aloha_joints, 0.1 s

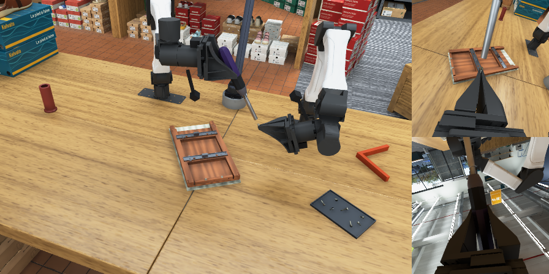R joints 31 15 93 -27 22 9, 384 83 319, -16 99 6, -99 -16 1, 27. L joints -10 7 122 51 22 90, 367 177 161, 16 -91 -37, -98 -18 0, 1. Camera 1211 289 725, -77 -26 -59, -34 94 3
[-0.176, 0.124, 2.134, 0.882, 0.381, 1.574, 0.02, 0.543, 0.254, 1.629, -0.464, 0.389, 0.150, 0.36]

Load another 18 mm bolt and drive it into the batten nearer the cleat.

[-0.162, 0.103, 2.132, 0.876, 0.381, 1.612, 0.00, 0.543, 0.254, 1.629, -0.464, 0.389, 0.150, 0.22]
